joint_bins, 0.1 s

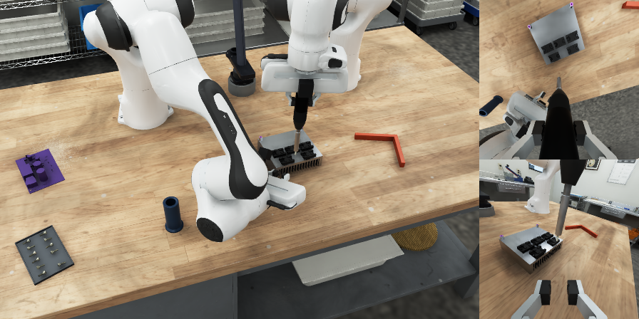R joints 2 48 10 97 58 91 23, 561 -81 108, -56 80 -19, 78 59 18, 19. L joints 18 8 23 117 -3 56 22, 500 -10 287, 0 -1 -100, 34 94 0, 33. Camera 1307 -427 917, -70 22 -68, 30 95 0

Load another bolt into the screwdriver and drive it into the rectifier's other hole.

125 126 126 127 121 124 108 52 128 119 129 142 132 123 127 0
